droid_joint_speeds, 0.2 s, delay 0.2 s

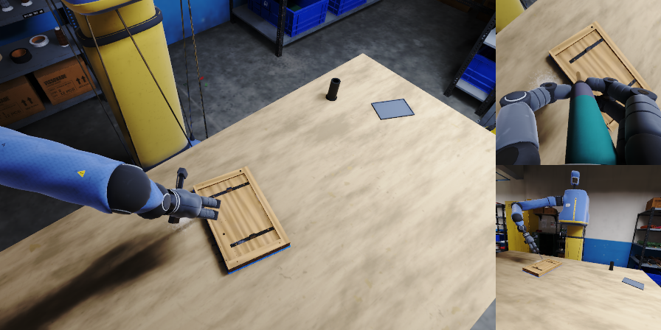R joints 64 45 -92 93 -59 10 97, 664 -169 135, -21 47 -86, 81 57 11, 18, tips 0 -20 157, 15 20 160, -15 20 159. Torso joints 946. Base. Camera 1115 -348 954, -47 37 -80, 61 79 1

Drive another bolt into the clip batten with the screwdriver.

[-0.46, 0.35, 0.25, -0.07, 0.66, 0.36, 0.37, 0.98, 0.000, 0.000, 0.000, 0.000, 0.000, 0.000, 0.000, 0.000, 0.000, -0.003, 0.000, 0.000, 0.00]
